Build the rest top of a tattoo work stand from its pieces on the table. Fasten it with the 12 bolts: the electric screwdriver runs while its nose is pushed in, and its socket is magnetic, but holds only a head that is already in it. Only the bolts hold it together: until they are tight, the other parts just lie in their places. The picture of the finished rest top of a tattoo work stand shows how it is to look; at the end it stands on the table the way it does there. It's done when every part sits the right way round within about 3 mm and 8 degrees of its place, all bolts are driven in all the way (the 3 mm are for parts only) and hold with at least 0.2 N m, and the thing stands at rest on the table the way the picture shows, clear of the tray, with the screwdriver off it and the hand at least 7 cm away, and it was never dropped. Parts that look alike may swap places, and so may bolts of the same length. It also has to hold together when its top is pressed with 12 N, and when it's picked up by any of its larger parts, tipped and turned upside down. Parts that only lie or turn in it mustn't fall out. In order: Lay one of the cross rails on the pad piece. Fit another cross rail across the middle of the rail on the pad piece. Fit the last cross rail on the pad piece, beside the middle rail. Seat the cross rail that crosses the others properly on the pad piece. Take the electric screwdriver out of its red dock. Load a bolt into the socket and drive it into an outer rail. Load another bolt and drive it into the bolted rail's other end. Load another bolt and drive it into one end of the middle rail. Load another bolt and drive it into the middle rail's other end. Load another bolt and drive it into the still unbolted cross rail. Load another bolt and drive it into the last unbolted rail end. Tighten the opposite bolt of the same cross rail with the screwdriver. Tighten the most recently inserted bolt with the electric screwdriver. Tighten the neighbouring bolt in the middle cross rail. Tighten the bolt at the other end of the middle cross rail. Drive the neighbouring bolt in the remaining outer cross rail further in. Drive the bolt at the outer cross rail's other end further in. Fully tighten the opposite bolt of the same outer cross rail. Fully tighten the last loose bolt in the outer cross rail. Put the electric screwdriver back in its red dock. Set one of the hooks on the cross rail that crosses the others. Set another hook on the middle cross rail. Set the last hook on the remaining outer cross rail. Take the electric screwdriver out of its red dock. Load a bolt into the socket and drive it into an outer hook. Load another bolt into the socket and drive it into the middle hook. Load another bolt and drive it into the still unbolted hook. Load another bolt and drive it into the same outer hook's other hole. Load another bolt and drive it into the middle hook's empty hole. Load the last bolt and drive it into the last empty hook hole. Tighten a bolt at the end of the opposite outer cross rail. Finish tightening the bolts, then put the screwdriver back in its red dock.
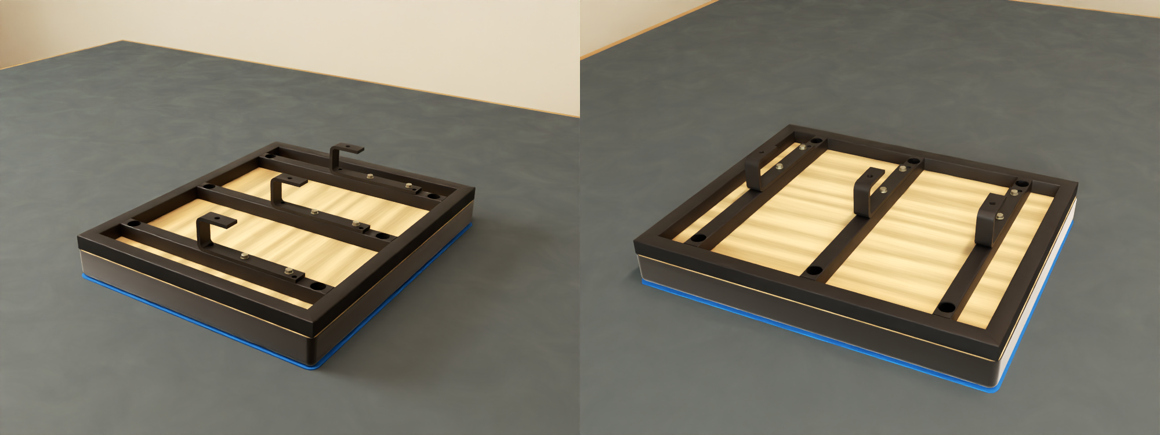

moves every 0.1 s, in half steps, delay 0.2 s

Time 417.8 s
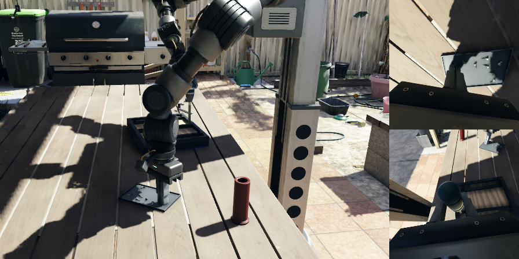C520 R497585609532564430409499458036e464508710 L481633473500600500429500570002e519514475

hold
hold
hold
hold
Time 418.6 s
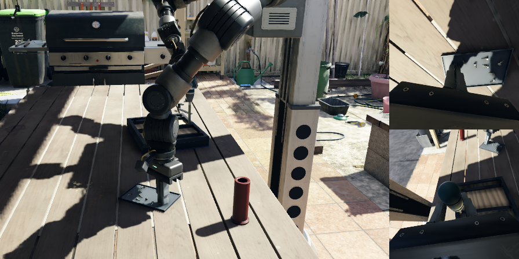C520 R498585609532564430409499458036e464508710 L481633473500600500429500570002e519514475

hold
hold
R500500500
R500504500
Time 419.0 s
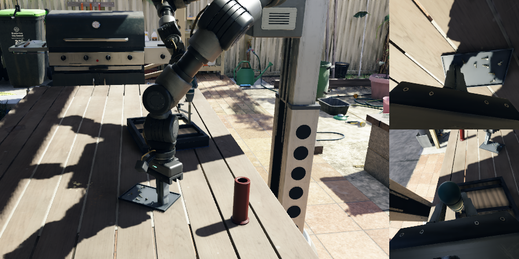C520 R498585609532564430409499458036e464508710 L481633473500600500429500570002e519514475

hold
R500502500
hold
hold
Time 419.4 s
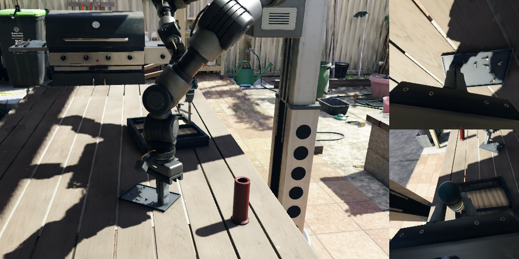C520 R498585609532564430409499458036e464508710 L481633473500600500429500570002e519514475

hold
R500498500500500498500
hold
hold
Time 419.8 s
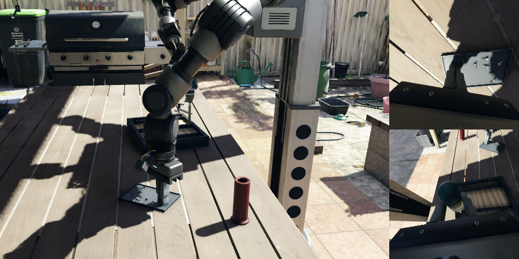C520 R498586609532564430409499458036e464509710 L481633473500600500429500570002e519514475

hold
hold
hold
hold
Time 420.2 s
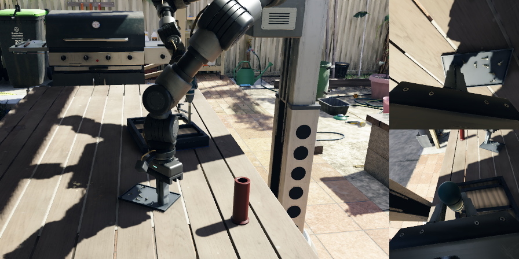C520 R498585609532564430409500458036e464508710 L481633473500600500429500570002e519514475

R500500498 L500502500
L500494500
R500502498 L500482502
R500506500 L498466504500502502500
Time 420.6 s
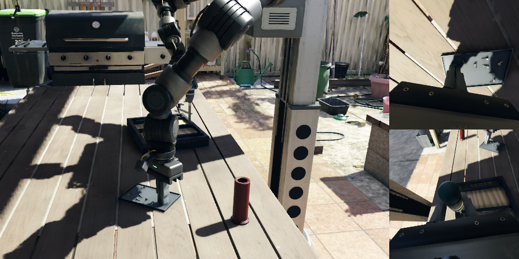C520 R497586609532564430409500458036e464509710 L481633473500600500429500570002e519513475

R502508502 L495458516503508508500
R502512502 L490456533507516516500
R502512500 L482462557512526525500
L472470582514536535500
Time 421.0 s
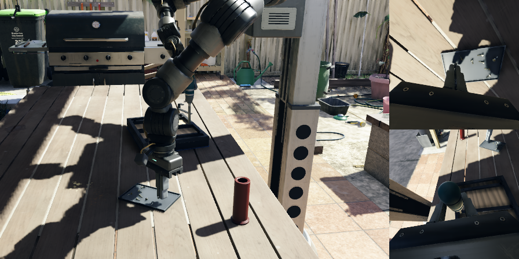C520 R497586609532564430409500458036e464509710 L480627475497600501431497573002e523508471

L465478603513542545500e539494481
L464480613512546551500
L462480619510548555500
L464478617508546558500
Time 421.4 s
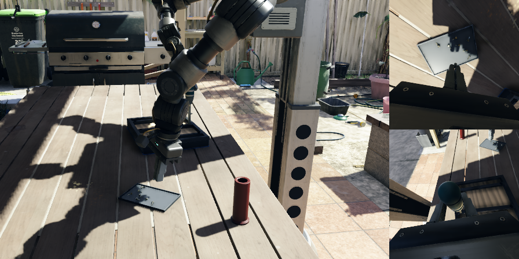C520 R497587609532564430409500458036e464509710 L476621489478597511450479584002e529506468

R500508500 L464478615504544560500
L466476615500542562500
L466476617496538564500e492560523
R500506502 L466474617495534567500
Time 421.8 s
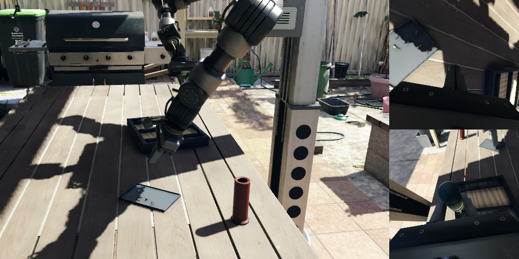C520 R497587609533564430409500458036e464510710 L468617515446579529495463593002e534513468

L468474614491530567500
L468474614489528569500
R500508502 L471476608487522567500
L477478598488518561500
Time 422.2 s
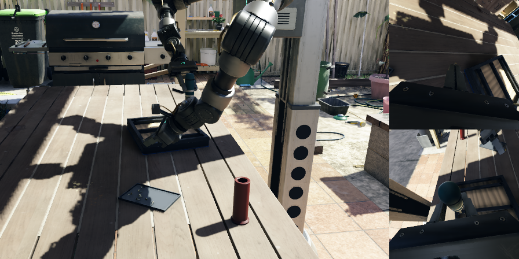C520 R497587609533563430409500458036e465510710 L461611537425553540531474591002e530528475

L481480577489512549500e482570561
L488488555492508535500
L492494533495504520500
L497498514499502510500
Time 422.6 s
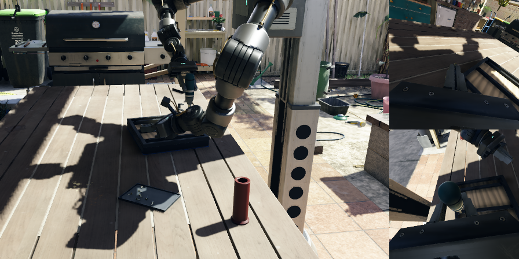C520 R497587609533563430409500458036e465510711 L456607555415526546547496588002e527542487

hold
R500508500
hold
hold
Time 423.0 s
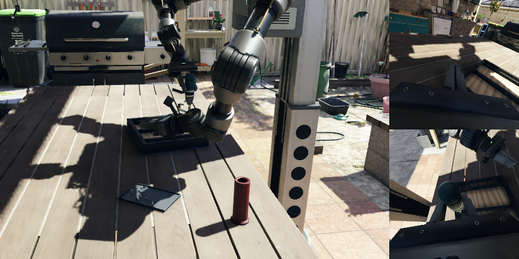C520 R497588609533563430409500458036e465510711 L456606557414521547548500588002e527544488

hold
hold
R502504498
R502496498
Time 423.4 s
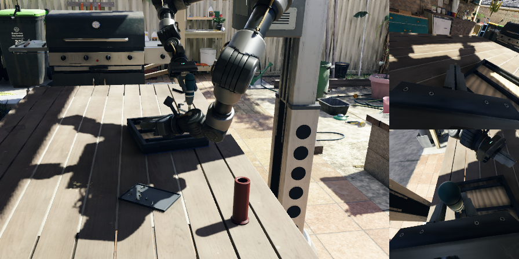C520 R497588609533563430409500458036e465510710 L456607558414521547548500588002e527544489

R502494498
hold
R502498500
hold
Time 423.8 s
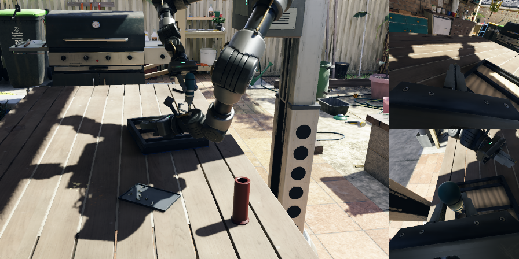C520 R497587609533564430409500458036e464509710 L456607558414521547548500588002e527544489

hold
hold
hold
hold
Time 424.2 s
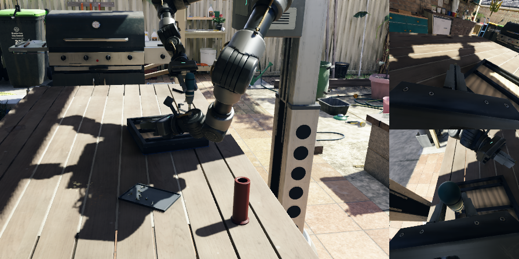C520 R497587609532564430409500458036e464510710 L456607558414521547548500588002e527544489

L500500500
hold
hold
R500498500
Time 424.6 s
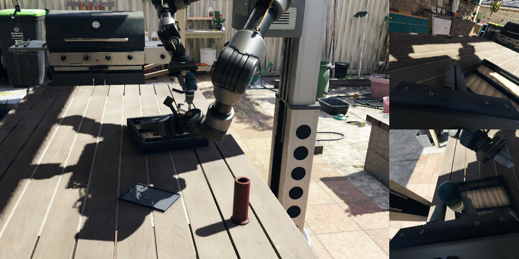C520 R497587609532564430409500458036e464509710 L456607557414521547548500588002e527544489

R500494500
R502482500
R502464498
R500444498e490458503
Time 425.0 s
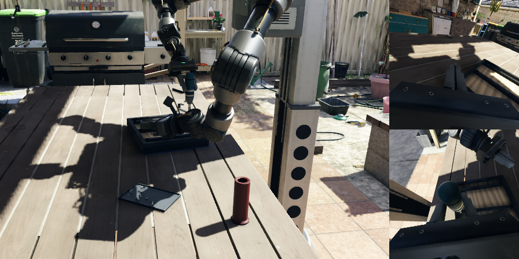C520 R497587609533564430409500458036e464509710 L456607557414521547548500588002e527544489

R498430496500502500500
R491424485500506500500
R480426467502512500500
R464440446502520500500
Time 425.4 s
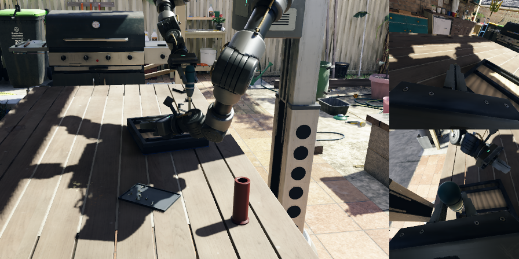C520 R497576608532564430409500459036e463500711 L456607557414521547548500588002e527544488

R449452425502528500500e482462441
R438464412504536502500
R433470404504538502500
R433474402502540502500
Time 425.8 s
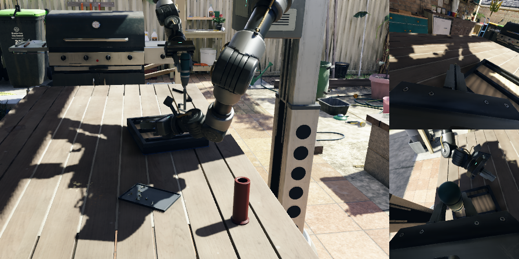C520 R489565597521565427404501473036e459492700 L456606558414521547548500588002e527544488

R431478402500540502500
R431480404498540502500
R431484404496540500500
R434488408496538500500e506498407
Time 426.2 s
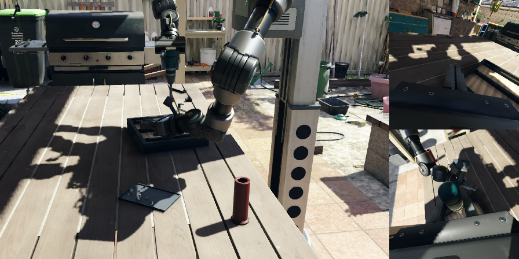C520 R476560578501567425400500499036e457490683 L456607557414521547548500588002e527544488

R438492412496536502500 Le498498502
R447498427496532502500
R460502445496524502500
R476514470498516500500
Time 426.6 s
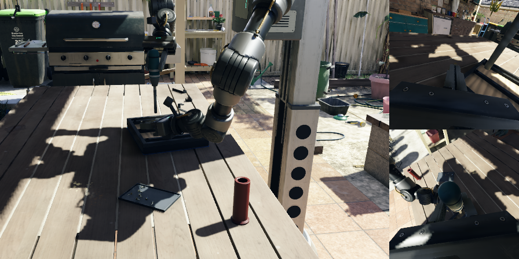C520 R463558559482565426403500524036e459489666 L456606557414521547548500588002e527544488

R487510487
R494508498
hold
hold
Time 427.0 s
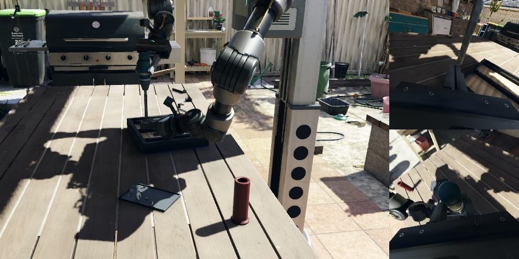C520 R459560553475564427406501533036e460492661 L456607557414521547548500588002e527544488

R502498502500500502500
hold
hold
hold
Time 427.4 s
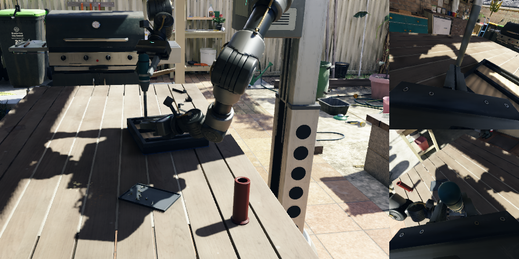C520 R459561553475564427406500533036e460492661 L456607557414521547548500588002e527544488

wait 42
R496500502
R488502505
R482504507
R481506509
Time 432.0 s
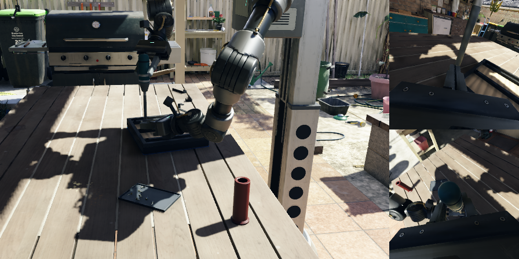C520 R458561553475564427406500533036e460492661 L456607557414521547548500588002e527544488

R486506507
R494506504
R500506502 L502498500
R500506500
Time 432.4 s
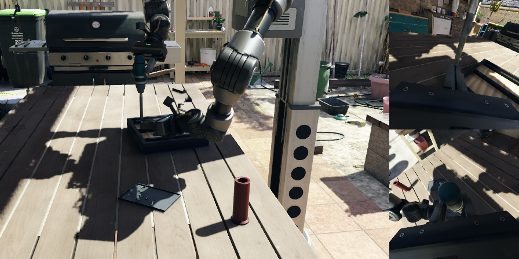C520 R455563555475564427405500533036e459494663 L456607557414521547548500588002e527544488

R500506500 L500498500500500502500
R500504502 L500500500502500504500
R500504502 L500498502505500508500
R500506502 L500496500505500510500
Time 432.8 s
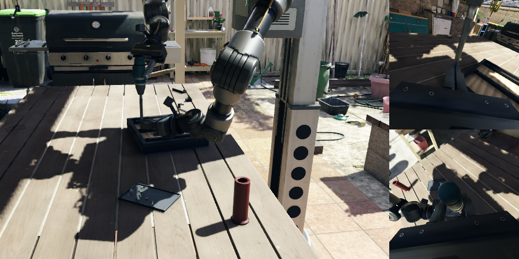C520 R455564555475564427406500533036e460495663 L456607557414520547548500588002e527545489

R500506502 L498494500507500512500
R500510500 L498494500507500514500
R500510502 L498496502509500515500
L498494502509500515500
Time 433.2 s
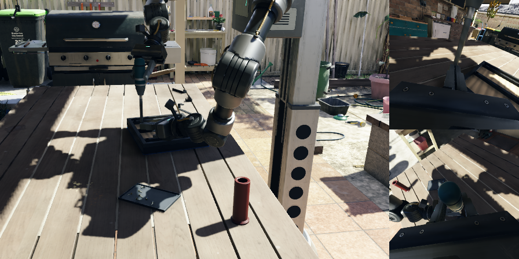C520 R455565555475564427406500533036e460496663 L456607557413513548548500587002e528548491

L500494500507500514500
L502496500505500510500
R502502500 L500496500
R502500500 L500496500502498504500
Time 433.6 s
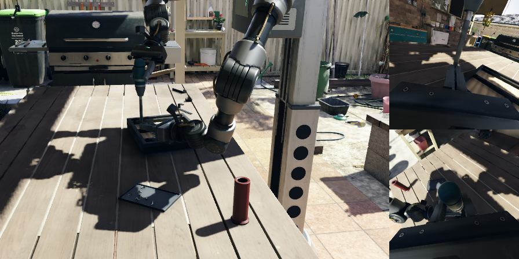C520 R455565555475564427405500533036e460496663 L455607557413504549549500587002e529552494

R502498500
R502498502
R502498502
R502500502500500500500
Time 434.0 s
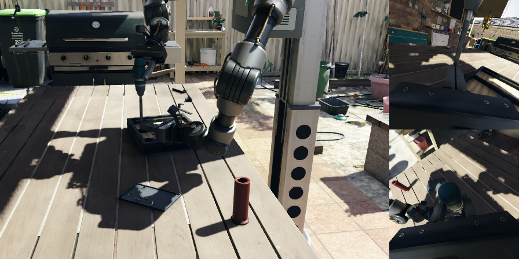C520 R455565555474564427406500533036e460496663 L455607557412502548548500588001e530553496

hold
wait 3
R500498502
R500494502
R500492500
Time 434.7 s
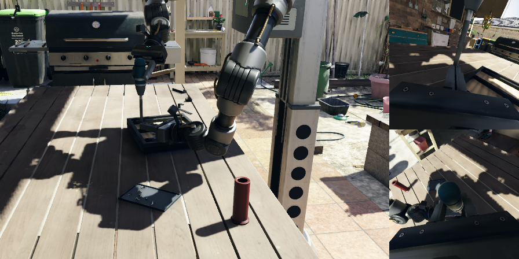C520 R455565555474563427406500533036e460496663 L455607557412502548548500588001e530553496

hold
hold
hold
hold
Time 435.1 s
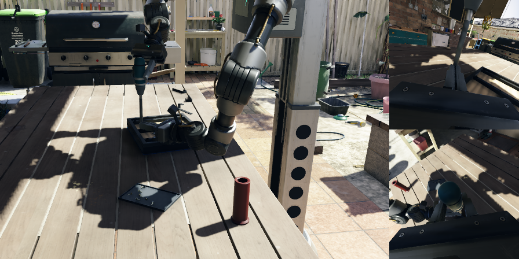C520 R455564555474564427406500533036e460495663 L455606557412502548548500588002e530553496

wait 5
R502498502
R502500502 L502502502500500500512
hold
hold
hold
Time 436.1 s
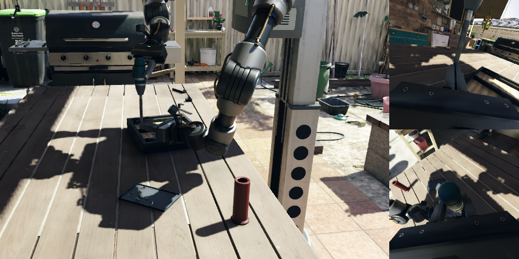C520 R455564555474564427406500533036e460495663 L455606557412501548548500588007e530553496

R500498502
L508500495
R500496502 L515500487498500498500
R502492502 L526504470493500490500
R504488506 L529508450489500479500
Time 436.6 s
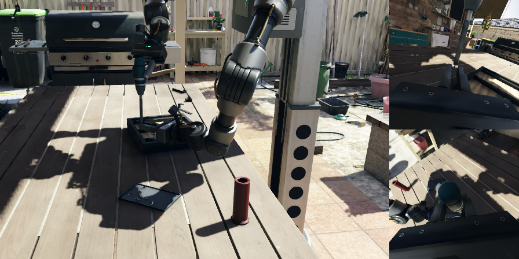C520 R455564555475564427406500533036e460495663 L457607556412502548548500588014e531553495

R509486517500496500500 L523518424479500463500
R514488535500492500500 L514524405473502450500e494384412
R522492561502486500500 L507530391466502436500
R532498580502482500500 L504534385461502430500
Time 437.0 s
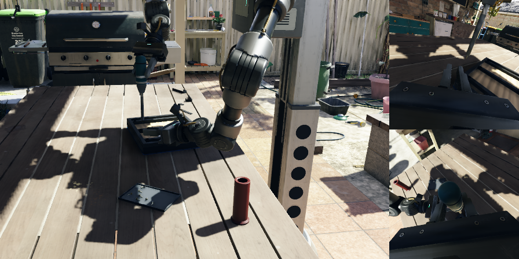C520 R457562558476564427405500531036e459493667 L461610543416527546548500588014e532539481

R539502596502478500500 L506534381459502427500
R543504603502476500500 L507530375457502425497e462382471
R545504605500474498500 L509528371457500425496
R543504605500474498500 L509528367457500427508e443442512
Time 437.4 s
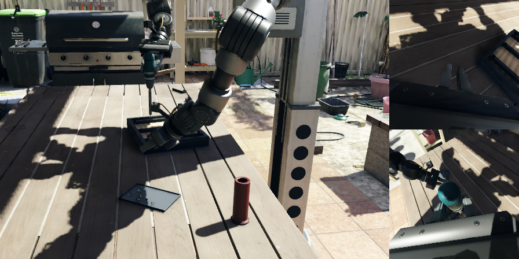C520 R462562573485565425402499519036e457492679 L462616523436568536549500587014e530519472

R543504607500474500500 L509526371459500427500e434474531
R543504607500476500500 L510522381461500432500e423500547
R545504607500476500500 L508518407468498446500
R545506605500474498500e531492600 L506518437477498459500
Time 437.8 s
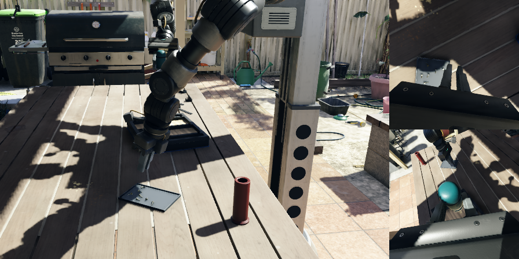C520 R472563596499565424400499500036e460492705 L464622495481598510550500587012e517507475

R545508605500474498500 L502516468486500477500e453516539
R543506603498474500500 L501512486493500490503
R543502599498476500500 L500504496498500498500
R542512593498478500500
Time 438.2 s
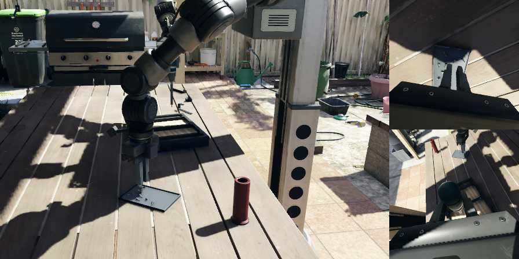C520 R480564617512565425401500484036e467490725 L465625486500600500549500587012e508509482

R531522576498482498500 L500500502500500500497
R522536555498486498500e533532546
R512550531
R505556514500496500500
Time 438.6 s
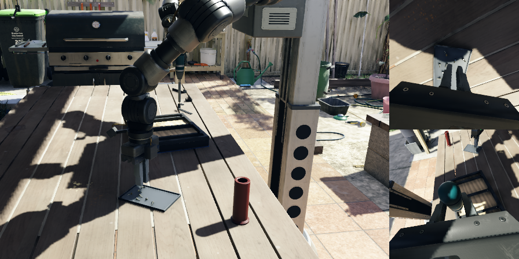C520 R487567631521564426404500472036e474491736 L465625486500600500549500587012e507510482

R502550504
R502540500
R500526500 L500500500500500500503
R500514502
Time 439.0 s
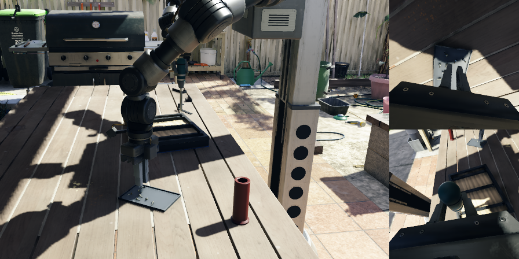C520 R488579634524563426405500470036e476500738 L465625486500600500549500587012e507510482

R500504502
L500500500500500500497
hold
L500500500500500500497
